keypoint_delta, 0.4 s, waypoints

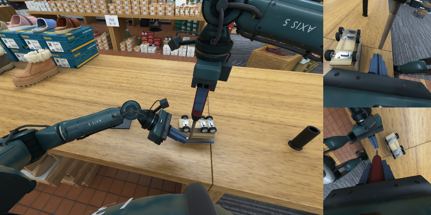R 101 230 279, 0 100 -1, 35 1 94, 29. L 77 408 285, 85 49 -19, -22 0 -97, 2. Base. Head 13 42. Camera 506, 0 67 74, 100 0 0

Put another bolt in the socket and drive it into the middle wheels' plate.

R500499500510500527490500472 L508499497501500505499500496 B500500500 E500500
